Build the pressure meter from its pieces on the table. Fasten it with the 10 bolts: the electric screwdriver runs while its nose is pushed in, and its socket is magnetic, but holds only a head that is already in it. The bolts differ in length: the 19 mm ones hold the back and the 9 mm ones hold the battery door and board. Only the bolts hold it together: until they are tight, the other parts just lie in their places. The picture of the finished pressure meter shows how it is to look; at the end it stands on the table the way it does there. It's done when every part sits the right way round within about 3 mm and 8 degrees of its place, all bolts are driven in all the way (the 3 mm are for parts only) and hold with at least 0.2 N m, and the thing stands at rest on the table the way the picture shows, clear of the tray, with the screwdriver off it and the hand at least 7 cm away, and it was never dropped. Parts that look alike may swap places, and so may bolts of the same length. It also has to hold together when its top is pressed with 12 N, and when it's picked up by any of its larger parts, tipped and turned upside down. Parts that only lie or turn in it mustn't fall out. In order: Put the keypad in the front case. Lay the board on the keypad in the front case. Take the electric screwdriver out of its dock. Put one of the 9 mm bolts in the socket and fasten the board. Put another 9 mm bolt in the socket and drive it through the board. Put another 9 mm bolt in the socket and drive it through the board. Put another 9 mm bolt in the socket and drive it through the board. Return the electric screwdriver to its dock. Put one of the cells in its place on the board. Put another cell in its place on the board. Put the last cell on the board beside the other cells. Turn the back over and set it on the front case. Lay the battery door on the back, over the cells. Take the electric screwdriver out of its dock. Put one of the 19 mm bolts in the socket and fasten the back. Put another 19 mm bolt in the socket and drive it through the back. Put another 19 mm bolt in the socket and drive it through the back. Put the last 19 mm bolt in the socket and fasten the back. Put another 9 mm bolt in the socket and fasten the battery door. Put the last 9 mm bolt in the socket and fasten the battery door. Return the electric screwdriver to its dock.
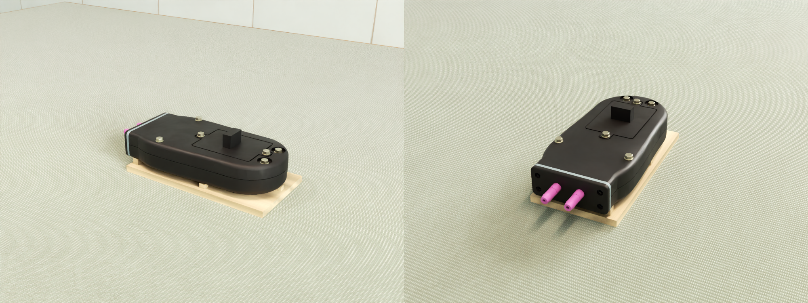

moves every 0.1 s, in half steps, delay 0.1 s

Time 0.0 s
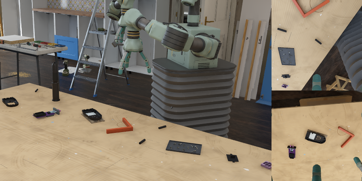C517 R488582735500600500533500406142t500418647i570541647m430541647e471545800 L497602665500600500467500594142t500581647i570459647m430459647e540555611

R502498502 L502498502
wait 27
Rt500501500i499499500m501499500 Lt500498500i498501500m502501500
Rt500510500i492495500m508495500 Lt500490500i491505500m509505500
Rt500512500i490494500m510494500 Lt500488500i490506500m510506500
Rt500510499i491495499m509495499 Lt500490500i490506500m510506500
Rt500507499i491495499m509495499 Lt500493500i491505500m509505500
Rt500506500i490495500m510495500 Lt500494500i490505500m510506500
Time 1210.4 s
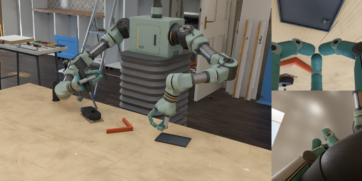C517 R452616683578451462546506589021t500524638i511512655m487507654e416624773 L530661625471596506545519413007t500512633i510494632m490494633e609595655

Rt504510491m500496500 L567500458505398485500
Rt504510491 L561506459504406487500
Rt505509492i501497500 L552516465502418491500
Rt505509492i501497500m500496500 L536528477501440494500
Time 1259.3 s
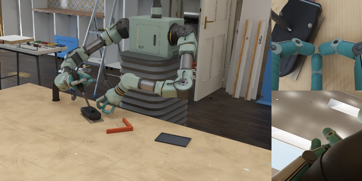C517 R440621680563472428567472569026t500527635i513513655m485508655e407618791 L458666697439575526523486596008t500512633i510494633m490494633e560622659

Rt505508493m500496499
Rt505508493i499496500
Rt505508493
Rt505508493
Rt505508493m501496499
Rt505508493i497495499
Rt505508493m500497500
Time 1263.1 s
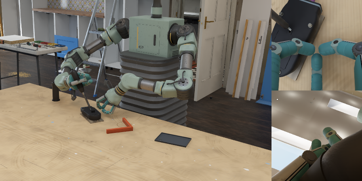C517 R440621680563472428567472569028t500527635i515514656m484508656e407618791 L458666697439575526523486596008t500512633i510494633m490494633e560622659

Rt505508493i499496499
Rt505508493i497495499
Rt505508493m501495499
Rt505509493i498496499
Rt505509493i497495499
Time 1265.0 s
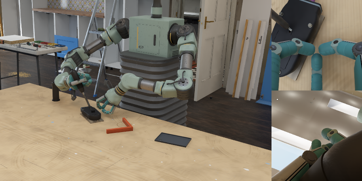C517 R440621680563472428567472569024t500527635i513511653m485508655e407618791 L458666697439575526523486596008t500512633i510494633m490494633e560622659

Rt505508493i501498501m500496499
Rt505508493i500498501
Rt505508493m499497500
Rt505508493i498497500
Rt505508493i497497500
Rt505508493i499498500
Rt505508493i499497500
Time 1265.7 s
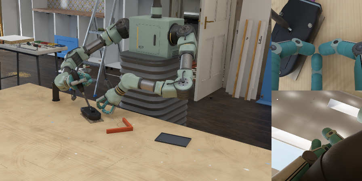C517 R440621680563472428567472569025t500527635i513513655m485508655e407618791 L458666697439575526523486596008t500512633i510494633m490494633e560622659

Rt505508493i500498500
Rt505508493
Rt505508493i500498500
Rt505508493
Rt505508493i500497500
Rt505508493
Rt505508493
Rt505508493i499496500m501496500
Rt505508493
Rt505508493m501496500
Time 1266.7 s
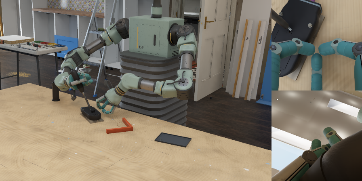C517 R440621680563472428567472569028t500527635i515514656m484509656e407618791 L458666697439575526523486596008t500512633i510494633m490494633e560622659

Rt505508493i497494499
Rt505509493
Rt505509492i496494498m505493498
Rt505510491m506493498
Rt505510491i498495499m505493498
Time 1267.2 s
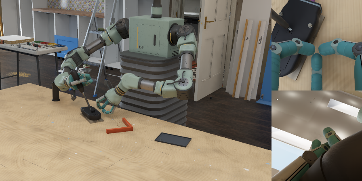C517 R440621680563472428567472569024t500527635i512512655m485508656e407618791 L458666697439575526523486596008t500512633i510494633m490494633e560622659

Rt505509492m502494498
Rt505509493
Rt505508493m499496499
Rt505509492m498497500
Rt505510491m499497500
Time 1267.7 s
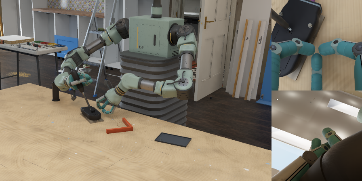C517 R440621680563472428567472569024t500527635i513512655m486507655e407618791 L458666697439575526523486596008t500512633i510494633m490494633e560622659

Rt505509492
R502496500t505509492m499497500
R502496498500500500500t505508493
R501496496500500498500t505508493m499497500
R501496496t505508493
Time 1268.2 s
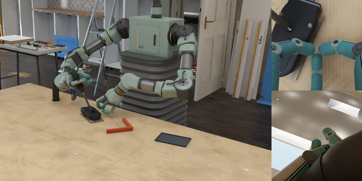C517 R440621680563472428567472569025t500527635i513512655m485508655e407618791 L458666697439575526523486596008t500512633i510494633m490494633e560622659

R501498496t505508493
R500498498t505508493
Rt505508493
R500498500t505508493m500496499
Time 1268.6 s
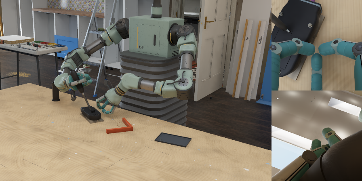C517 R439621679563471428566472569026t500527635i513512655m484508656e408619790 L458666697439575526523486596008t500512633i510494633m490494633e560622659

R500498500t505508493
R500498500t505508493
R498498500t505508493m500496500
Rt505508493m501495499
R504496499501500504500t505508493i499496499m500496500
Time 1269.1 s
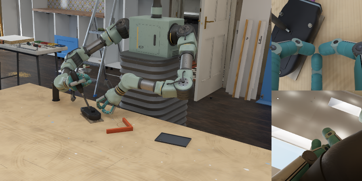C517 R439622679563471428566472569025t500527635i513512655m485508655e408619790 L458666697439575526523486596008t500512633i510494633m490494633e560622659

R518496500501500514500t505508493
R535494501501500524500t505508493
R549494503500500533500t505508493
R557496501501500536500t505508493
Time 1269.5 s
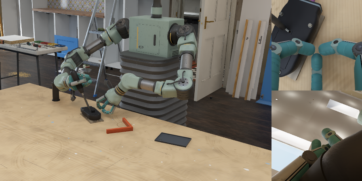C517 R441621679565475428568476569025t500527635i512512655m484508656e407617790 L458666697439575526523486596008t500512633i510494633m490494633e560622659

R561500500501500538500t505508493m500496499
R563504500501500538500t505508493
R559506501501500536500t505508493m501496499
R553508500500500533500t505508493
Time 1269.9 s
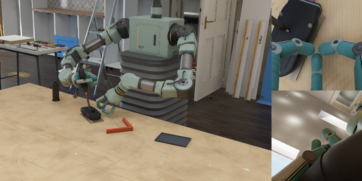C517 R450622679568489428571490569025t500527635i512512655m485508655e405613790 L458666697439575526523486596008t500512633i510494633m490494633e560622659

R545506501501500526500t505508493
R533504502500500520500t505508493
R521502502500500512500t505508493
Rt505508493
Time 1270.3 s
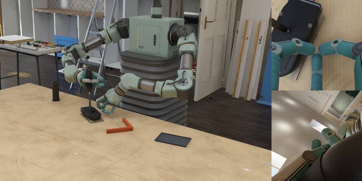C517 R457624679569499428572500569024t500527635i512512655m485508655e403610789 L458666697439575526523486596008t500512633i510494633m490494633e560622659

Rt505508493
Rt505508493
Rt505508493i501497500
Rt505508493
Rt505508493
Rt505508493
R504502501t505508493
R504504501t505508493
R504508501t505508493
R502510502t505508493i501498500
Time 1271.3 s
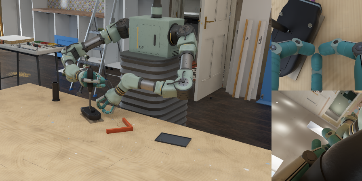C517 R458624679569500428572501569025t500527635i512512655m485508655e403610789 L458666697439575526523486596008t500512633i510494633m490494633e560622659

R502510502t505508493m499496500
R502512502t505508493
Rt505508493
R502512502t505508493i500497500
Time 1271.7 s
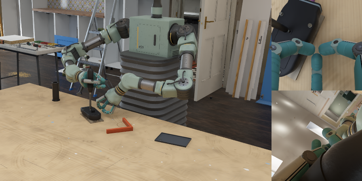C517 R458625679569501428572501569026t500527635i513512655m484508656e403610789 L458666697439575526523486596008t500512633i510494633m490494633e560622659

R502512502t505508493m501496499
R500514502t505508493m502496499
R500516502t505508493
Rt505508493i500496500
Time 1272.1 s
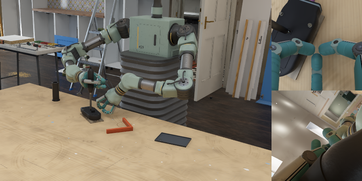C517 R458625679569502428572501569026t500527635i513513655m484507655e403610789 L458666697439575526523486596008t500512633i510494633m490494633e560622659

R498518502t505508493
R498518502t505508493m502497500
Rt505508493
R499520504t505508493i500494500m503497499
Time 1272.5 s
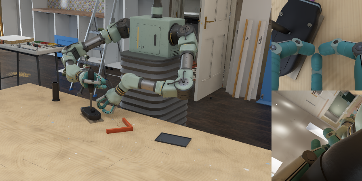C517 R458625679569502428572501569027t500527635i513514656m483508656e403610788 L458666697439575526523486596008t500512633i510494633m490494633e560622659

R499522504t505509493
R499524504t505509493i502495500m504496499
Rt505510491i500494500m501498500
R498514502t505510491i498492499m500498500
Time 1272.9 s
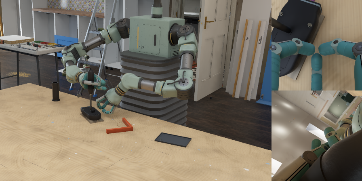C517 R458627679569502428572501569027t500524638i515515656m483509656e403610789 L458666697439575526523486596008t500512633i510494633m490494633e560622659

R500516502t505510491m505495498
R500518502t505509492i500493499
Rt505510492
R496520503t505509492m500496499
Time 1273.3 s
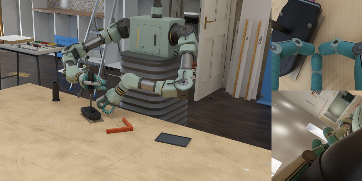C517 R458627679570502428572501570024t500526635i513512656m487508655e403610788 L458665697439575526523486596008t500512633i510494633m490494633e560622659

R496522503t505509492i499494499
Rt505509492
R498524502t505509492m499497500
Rt505509493
R499522504t505509493m499498500
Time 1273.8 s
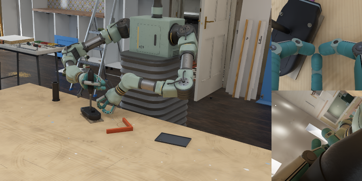C517 R458627679569503428572501569023t500526636i511511655m485507655e403610788 L458666697439575526523486596008t500512633i510494633m490494633e560622659

Rt505509492
R499522504t505510491i502495500
Rt505510491
Rt505509492
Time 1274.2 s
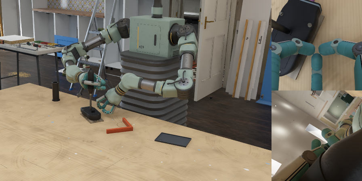C517 R458627679569504428572501569024t500526635i511512655m485508655e403610788 L458666697439575526523486596008t500512633i510494633m490494633e560622659

Rt506509492i502495500
Rt505509492i503495500
Rt506509493
Rt505508493
Rt505509492
Rt505510491
Rt506509492
Rt505508493i503495500
Rt506508493m501498500
Rt506508493
Rt506508493
Rt506508493
Rt506508493m501497500
Rt506508493
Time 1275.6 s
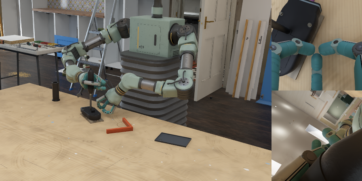C517 R458627679569504428572501569026t500526636i513512655m483509656e403609788 L458665697439575526523486596008t500512633i510494633m490494633e560622659

Rt506509493m502497499
Rt506509493
Rt505509492m503496499
Rt505510491
Rt505510491i502494500
Rt505509492m501497499
R497518507492500491500t506509492m502496499
R492506512487500488500t506509492m501497499
R485494519482500483500t506508493m501497499
R475488529475500476500t506508493
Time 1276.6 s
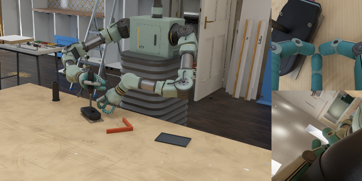C517 R458627679569503428572501569025t500527634i513512655m485508655e404611789 L458666697439575526523486596008t500512633i510494633m490494633e560622659

R467486539470500471500t506508493 L500498502498500500500
R462486544467500468500t506508493i502495500m501497499
R458486547467500468500t506508493m501496499
R458488547468500470500t506508493
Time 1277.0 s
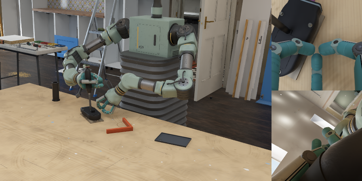C517 R453624684568485429572501569024t500527634i514512656m487507654e408619796 L458666697439575525523486596008t500512633i510494633m490494633e560622659

R458490547468500470500t506508493i500496500m501496499
R458492545468500470500t506508493
R461494540470500471500t506508493
R470494532475502478500t506508493i500496500m500497500
